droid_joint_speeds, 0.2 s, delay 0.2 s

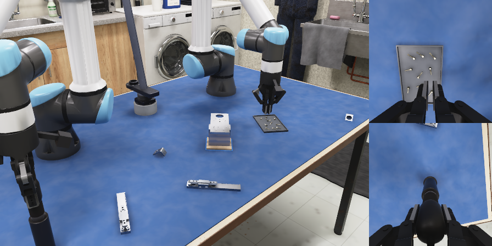R joints -42 2 114 116 90 -116, 500 -633 177, 0 0 -100, 96 -26 0, 35. L joints 3 1 133 133 90 148, 442 264 79, 0 0 -100, -58 -82 0, 7. Camera 1119 -760 592, -68 59 -44, 66 75 -1

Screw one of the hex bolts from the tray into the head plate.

[0.00, 0.00, 0.00, 0.00, 0.00, 0.00, 0.71, 0.00, 0.11, 0.05, 0.16, 0.00, 0.30, 0.90]
